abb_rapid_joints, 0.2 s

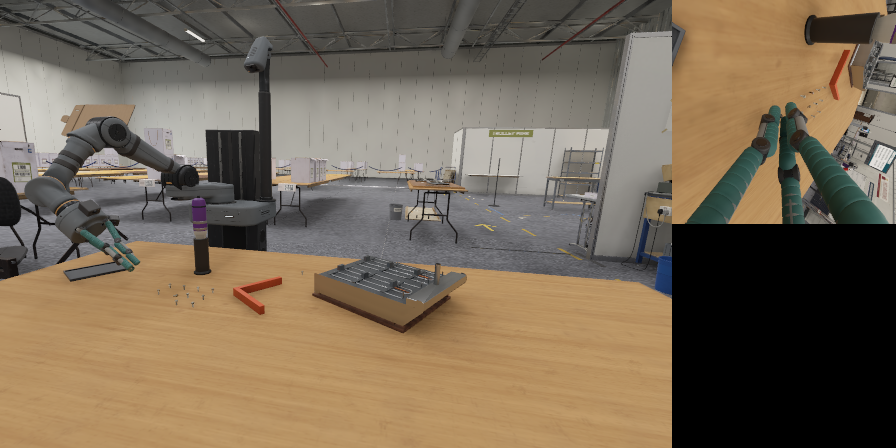R joints 25 -13 53 90 33 79 -118, 612 73 809, 0 78 -62, -72 43 54, 10. Torso joints 632. Base. Camera 1300 749 1086, -96 -18 -19, -19 98 2
MoveAbsJ [25.2,-12.7,52.5,89.8,33.3,79.2,-118.2], vmax, fine, tool0;
g_MoveTo 9.7;
Set_torso [631.8];
Set_base [0.0,0.0,0.0];

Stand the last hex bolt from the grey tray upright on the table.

MoveAbsJ [24.3,-11.7,55.6,88.7,35.7,82.3,-113.6], vmax, fine, tool0;
g_MoveTo 8.9;
